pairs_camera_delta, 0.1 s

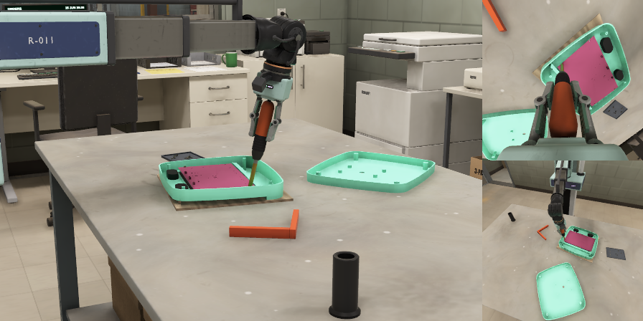R 49 -65 1602, -21 94 27, -91 -29 30, 30. Base. Camera 473, -1 -97 -23

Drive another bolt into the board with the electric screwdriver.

position x=+7 y=+11 z=+2 rotation rx=+0.9 ry=+0.2 rz=+0.6 grip=-10
